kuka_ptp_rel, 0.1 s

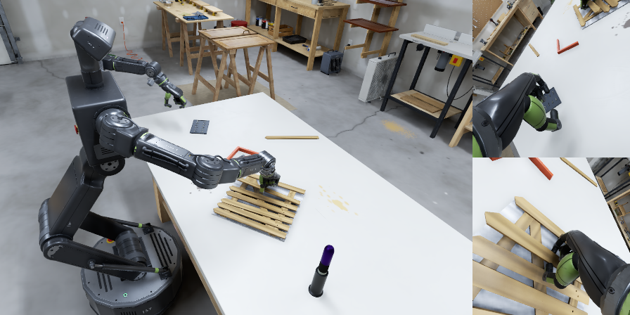R joints 71 47 -90 65 93 -47 -23, 577 -321 22, -13 -13 -98, 79 59 -18, 12, tips 17 28 107, 18 64 108, 6 45 63, -10 43 56, -22 42 51. L joints 55 85 -60 125 81 -51 6, 398 292 173, -1 0 -100, -82 57 0, 25, tips 17 -19 106, 17 -75 108, 6 -44 75, -10 -41 66, -21 -39 60. Torso joints 402. Base. Camera -41 -1145 942, 40 70 -59, 88 -47 4

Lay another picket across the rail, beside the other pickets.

R: PTP_REL {A1 0.01, A2 0.27, A3 -0.29, A4 0.74, A5 -0.94, A6 0.71, A7 0.78}
R: GRIP(0.0)
